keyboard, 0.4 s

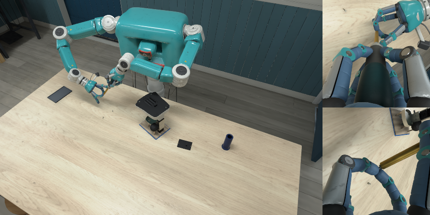R -384 960 990, 78 57 -24, -17 -17 -97, 0, tips 0 -5 110, 78 0 121, 0 6 110, -83 0 119. L -307 838 968, -55 82 14, -83 -54 -10, 22, tips 0 17 123, 16 0 123, 0 -19 122, -18 0 122. Base. Camera 1079, -1 74 67, 100 1 0

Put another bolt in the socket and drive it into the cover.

L> w1 i8 q13 l2 x15
